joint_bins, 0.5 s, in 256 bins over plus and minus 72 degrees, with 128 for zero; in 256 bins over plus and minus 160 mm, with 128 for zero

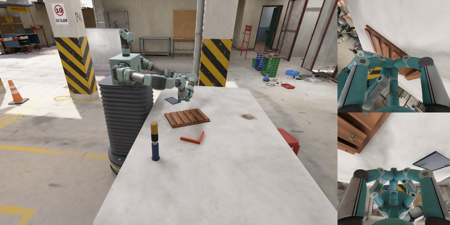R joints 91 32 -106 103 -105 46 107, 528 -15 86, 18 54 -82, -70 66 28, 1, tips 0 -9 131, 7 4 131, -7 4 131. L joints 59 20 -55 73 -111 98 84, 529 -13 74, -23 -72 -66, 20 63 -75, 0, tips 0 8 132, 7 -3 131, -7 -4 131. Torso joints 296. Base. Camera 585 -1430 702, -13 88 -47, 99 14 0

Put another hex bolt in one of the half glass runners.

128 128 128 128 128 128 128 0 128 128 128 128 128 128 128 128 128 128 128 128 128 128 128 128 8 128 131 129 130 126 129 126 126 129 128 128 128 128
